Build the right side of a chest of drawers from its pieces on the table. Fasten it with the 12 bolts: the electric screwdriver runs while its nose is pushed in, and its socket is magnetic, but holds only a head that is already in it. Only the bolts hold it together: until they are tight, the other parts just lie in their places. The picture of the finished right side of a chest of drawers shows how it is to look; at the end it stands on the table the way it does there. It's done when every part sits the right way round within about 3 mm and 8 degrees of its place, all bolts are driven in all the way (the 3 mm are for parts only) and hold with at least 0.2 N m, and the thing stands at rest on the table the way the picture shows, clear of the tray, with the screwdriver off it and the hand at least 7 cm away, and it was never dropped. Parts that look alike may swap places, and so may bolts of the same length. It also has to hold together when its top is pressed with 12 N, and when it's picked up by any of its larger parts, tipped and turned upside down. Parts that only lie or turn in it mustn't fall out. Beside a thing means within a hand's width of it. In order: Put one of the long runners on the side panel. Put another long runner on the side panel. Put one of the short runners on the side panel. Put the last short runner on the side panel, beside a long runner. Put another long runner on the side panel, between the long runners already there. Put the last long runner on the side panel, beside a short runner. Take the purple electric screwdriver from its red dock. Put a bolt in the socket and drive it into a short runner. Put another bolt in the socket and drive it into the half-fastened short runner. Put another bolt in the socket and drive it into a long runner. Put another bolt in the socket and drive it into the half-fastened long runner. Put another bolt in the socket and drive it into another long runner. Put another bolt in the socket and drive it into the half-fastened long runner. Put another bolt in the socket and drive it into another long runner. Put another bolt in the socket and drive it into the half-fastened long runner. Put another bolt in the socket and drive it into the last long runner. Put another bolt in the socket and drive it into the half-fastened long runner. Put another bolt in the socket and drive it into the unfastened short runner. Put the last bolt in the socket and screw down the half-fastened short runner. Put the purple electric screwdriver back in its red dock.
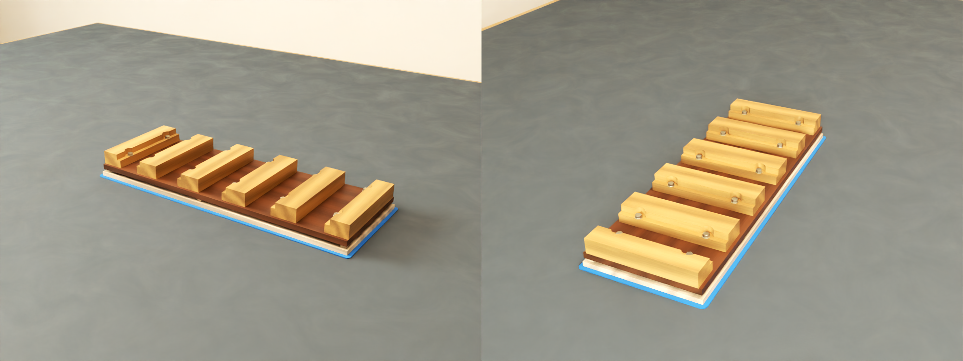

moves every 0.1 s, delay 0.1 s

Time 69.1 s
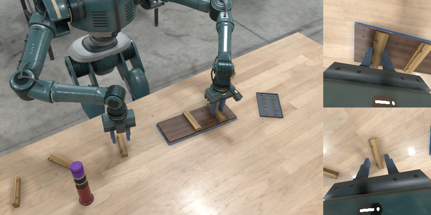C545 R463732440500600500596500527042e388673451 L556735484501600500411501455027e559657556

R501513500 L500503501
R500508500
R500504500
R500502500
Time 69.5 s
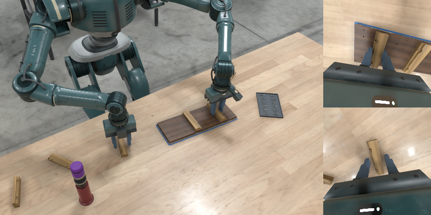C545 R463738441500600500596500528042e389676452 L556735484501600500411501455027e559657556

hold
R500500500500500500460
R500500500500500500460
R500500500500500500462
